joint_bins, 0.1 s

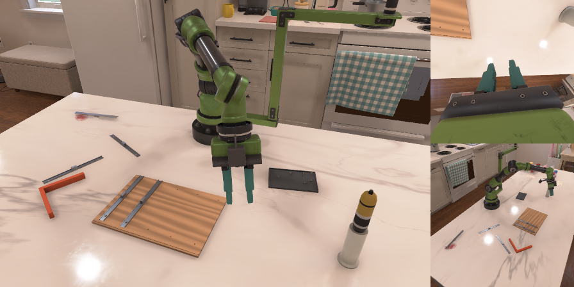R joints 0 38 39 73 -45 68 3, 518 237 194, 27 18 -95, -31 95 9, 31. Camera 988 351 632, -79 -28 -54, -33 95 -1

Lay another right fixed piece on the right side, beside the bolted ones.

134 127 123 130 131 129 132 83
